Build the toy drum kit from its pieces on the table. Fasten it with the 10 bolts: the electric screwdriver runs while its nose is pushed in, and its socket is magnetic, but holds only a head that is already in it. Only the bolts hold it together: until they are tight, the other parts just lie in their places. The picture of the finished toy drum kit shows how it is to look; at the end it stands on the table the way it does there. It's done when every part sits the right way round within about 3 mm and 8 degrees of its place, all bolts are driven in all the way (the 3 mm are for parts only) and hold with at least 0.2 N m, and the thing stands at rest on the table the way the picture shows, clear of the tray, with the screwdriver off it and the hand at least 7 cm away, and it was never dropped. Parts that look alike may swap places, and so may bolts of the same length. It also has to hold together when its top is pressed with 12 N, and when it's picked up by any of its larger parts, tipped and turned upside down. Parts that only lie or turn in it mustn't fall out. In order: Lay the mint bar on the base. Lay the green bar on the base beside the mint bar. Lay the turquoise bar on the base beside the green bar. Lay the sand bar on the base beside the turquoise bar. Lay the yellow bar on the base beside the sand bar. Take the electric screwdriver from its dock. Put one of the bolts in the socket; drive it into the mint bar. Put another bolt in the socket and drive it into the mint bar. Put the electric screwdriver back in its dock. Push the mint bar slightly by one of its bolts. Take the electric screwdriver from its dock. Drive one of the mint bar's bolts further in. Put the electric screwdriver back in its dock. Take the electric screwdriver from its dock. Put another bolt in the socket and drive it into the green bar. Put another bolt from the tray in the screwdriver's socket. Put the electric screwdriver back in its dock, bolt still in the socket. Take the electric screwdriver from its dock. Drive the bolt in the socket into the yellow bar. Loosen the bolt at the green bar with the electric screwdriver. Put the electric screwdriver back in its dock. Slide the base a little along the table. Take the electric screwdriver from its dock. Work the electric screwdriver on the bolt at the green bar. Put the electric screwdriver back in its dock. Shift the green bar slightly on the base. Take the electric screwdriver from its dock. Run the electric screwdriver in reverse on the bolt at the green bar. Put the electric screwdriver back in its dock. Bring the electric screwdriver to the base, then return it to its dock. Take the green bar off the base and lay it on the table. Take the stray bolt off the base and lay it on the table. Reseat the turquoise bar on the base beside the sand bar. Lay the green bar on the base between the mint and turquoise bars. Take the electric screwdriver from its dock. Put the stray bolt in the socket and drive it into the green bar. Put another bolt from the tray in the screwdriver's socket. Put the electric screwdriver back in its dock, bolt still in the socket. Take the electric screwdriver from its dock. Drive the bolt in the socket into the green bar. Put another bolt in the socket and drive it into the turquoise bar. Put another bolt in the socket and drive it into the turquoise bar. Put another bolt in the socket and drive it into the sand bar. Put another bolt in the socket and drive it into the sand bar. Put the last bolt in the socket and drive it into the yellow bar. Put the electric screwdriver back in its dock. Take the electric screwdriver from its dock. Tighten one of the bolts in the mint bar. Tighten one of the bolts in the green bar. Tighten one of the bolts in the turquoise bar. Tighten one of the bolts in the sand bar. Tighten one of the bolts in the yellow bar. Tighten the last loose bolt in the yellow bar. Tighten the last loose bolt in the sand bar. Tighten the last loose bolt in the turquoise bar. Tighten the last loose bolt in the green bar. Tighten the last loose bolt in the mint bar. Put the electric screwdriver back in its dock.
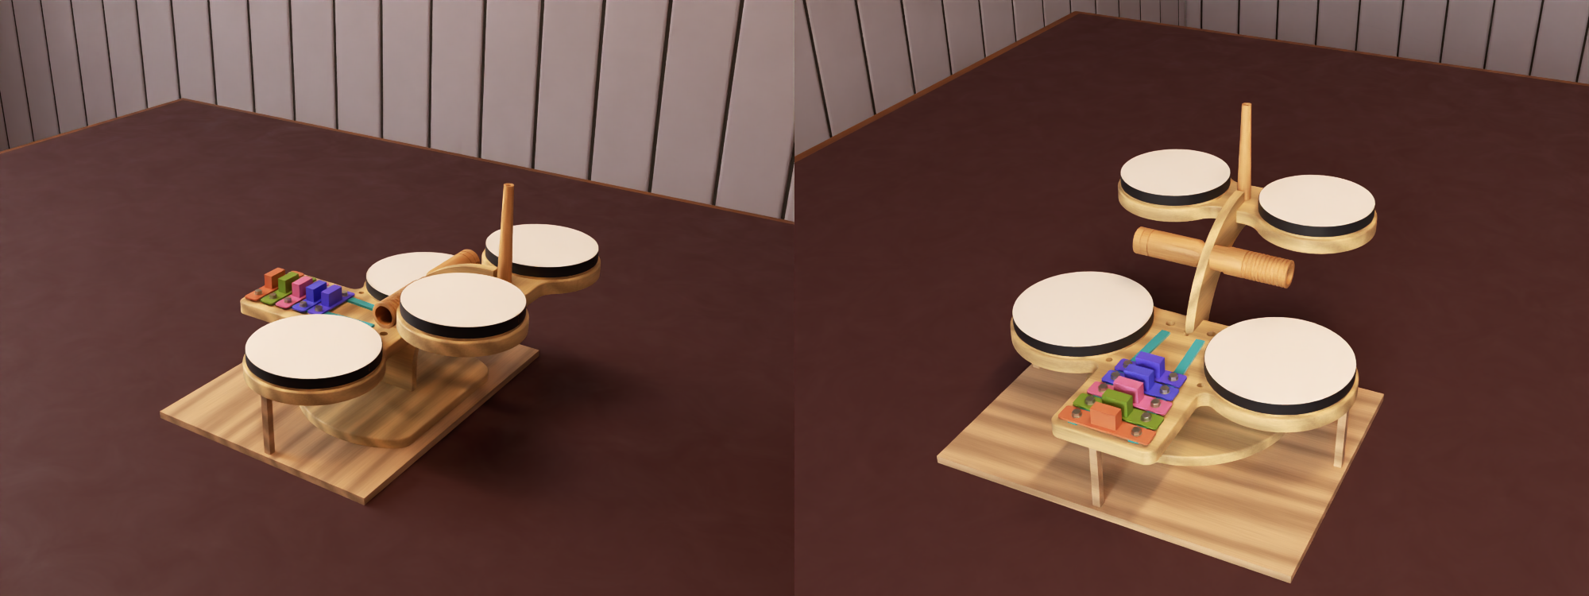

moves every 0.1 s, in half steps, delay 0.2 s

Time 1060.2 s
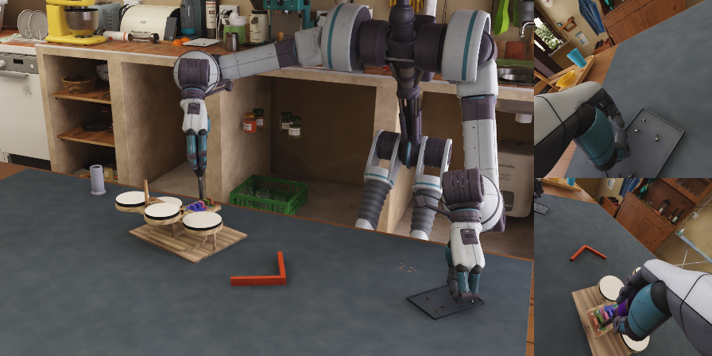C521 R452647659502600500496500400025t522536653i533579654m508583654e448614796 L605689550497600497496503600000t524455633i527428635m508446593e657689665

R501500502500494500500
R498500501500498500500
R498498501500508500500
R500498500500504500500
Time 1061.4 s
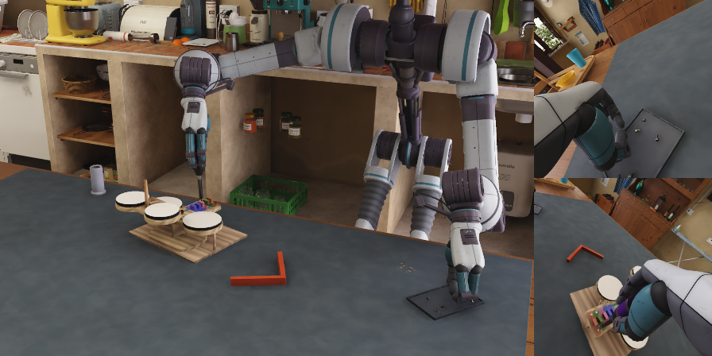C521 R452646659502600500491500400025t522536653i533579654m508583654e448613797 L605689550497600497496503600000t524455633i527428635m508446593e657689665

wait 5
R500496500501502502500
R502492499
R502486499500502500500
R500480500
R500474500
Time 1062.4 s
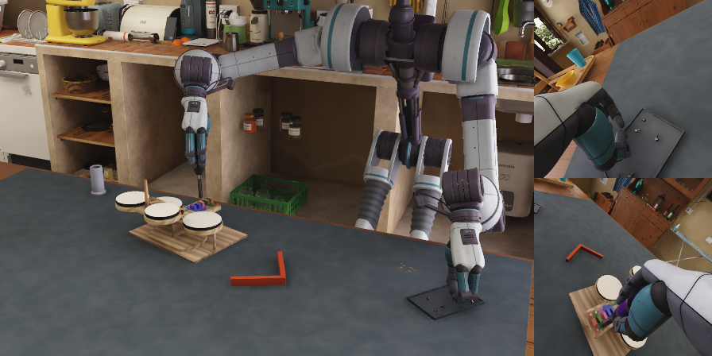C521 R452645659502600500490500400025t522536653i533579654m508583654e448613796 L605689550497600497496503600000t524455633i527428635m508446593e657689665

R499474498i499493498
R500482500
R500490500500502500500m500483492
hold
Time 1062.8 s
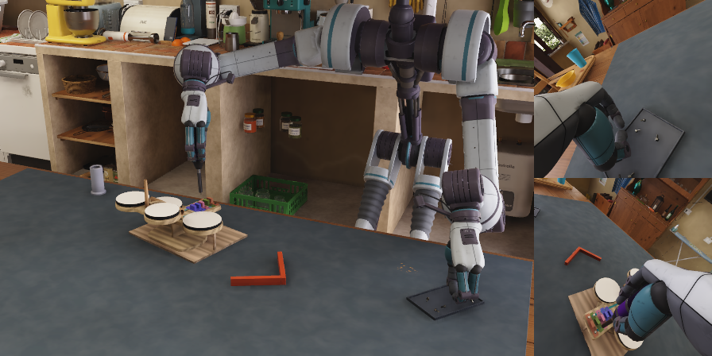C521 R452640659502600500490500401025t522536653i533579654m508583654e447612795 L605689550497600497496503600000t524455633i527428635m508446593e657689665

hold
Rt501525492
Ri499492498
hold
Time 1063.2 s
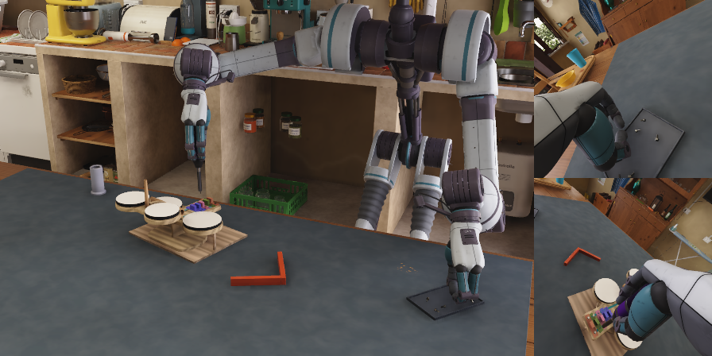C521 R452640658502600500489500401025t522536653i533579654m509583654e447612795 L605689550497600497496503600000t524455633i527428635m508446593e657689665

hold
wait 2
Ri499493498m499483493
hold
hold
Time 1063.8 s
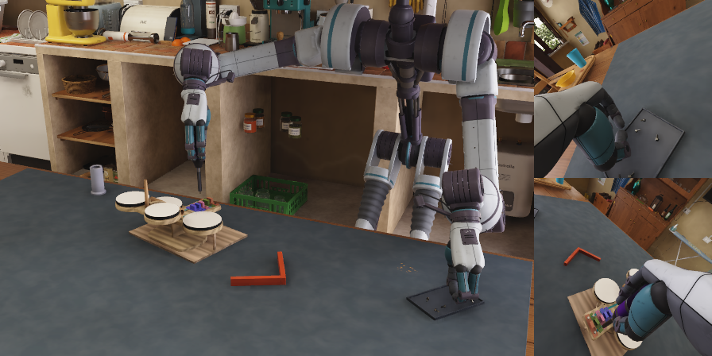C521 R452640658502600500489500401025t522536653i533579654m509583654e447612795 L605689550497600497496503600000t524455633i527428635m508446593e657689665

Rt501524492
hold
hold
hold
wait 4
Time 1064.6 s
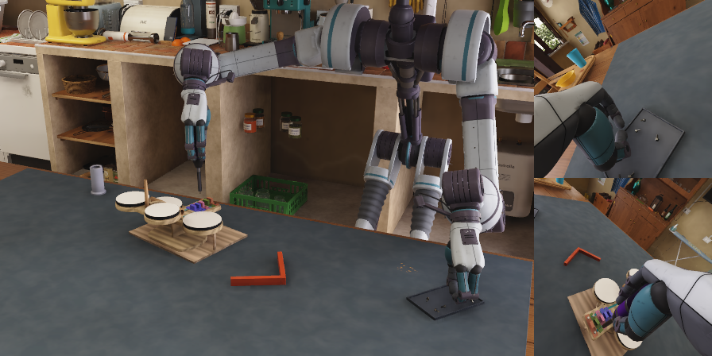C521 R452640658502600500489500401025t522536653i533579654m509583654e447612795 L605689550497600497496503600000t524455633i527428635m508446593e657689665

hold
hold
hold
hold
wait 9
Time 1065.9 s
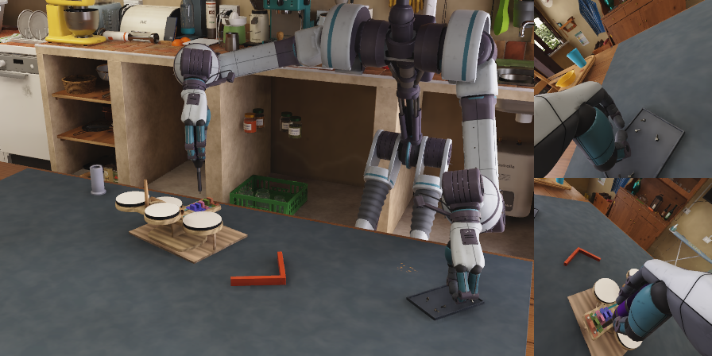C521 R452640658502600500489500401025t522536653i533579654m509583654e447612795 L605689550497600497496503600000t524455633i527428635m508446593e657689665

hold
hold
hold
Rt502524492
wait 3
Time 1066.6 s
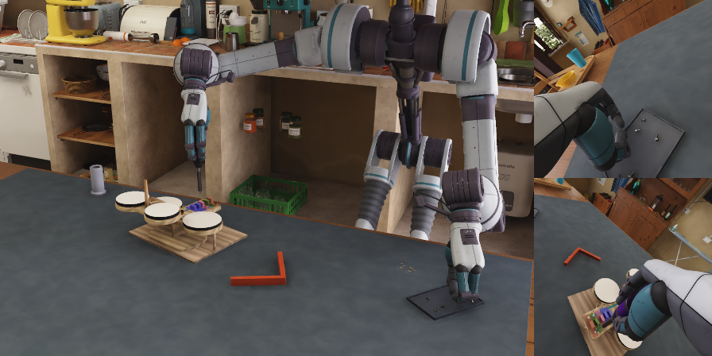C521 R452640658502600500489500401025t522536653i533579654m509583654e447612795 L605689550497600497496503600000t524455633i527428635m508446593e657689665

hold
hold
hold
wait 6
Rt501524492
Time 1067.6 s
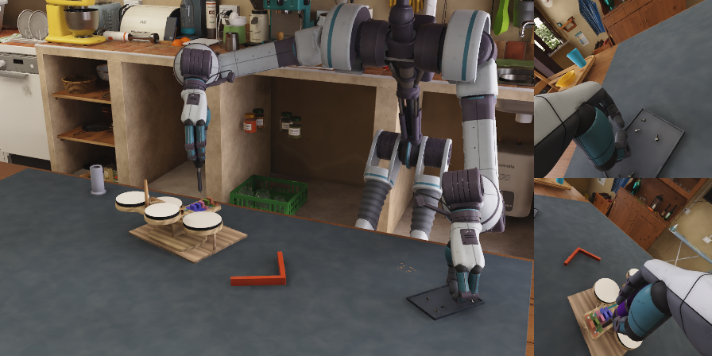C521 R452640658502600500489500401025t522536653i533579654m509582654e447612795 L605689550497600497496503600000t524455633i527428635m508446593e657689665

hold
hold
hold
hold
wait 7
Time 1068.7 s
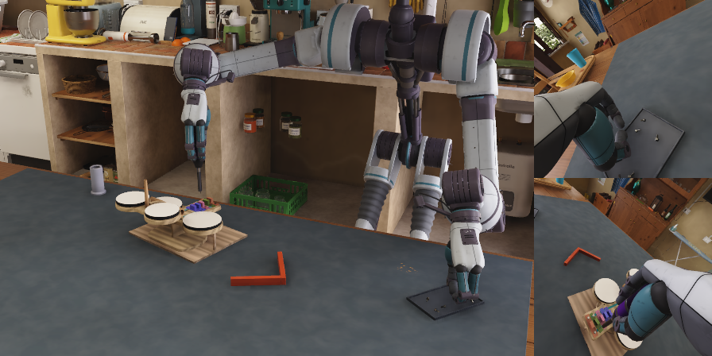C521 R452640658502600500489500401025t522536653i533579654m509582654e447612795 L605689550497600497496503600000t524455633i527428635m508446593e657689665

Rt500524492
hold
hold
hold
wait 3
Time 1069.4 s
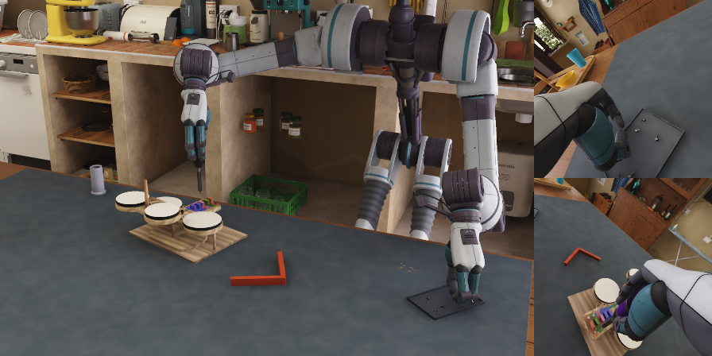C521 R452640658502600500489500401025t522536653i533579654m509583654e447612795 L605689550497600497496503600000t524455633i527428635m508446593e657689665

hold
hold
hold
hold
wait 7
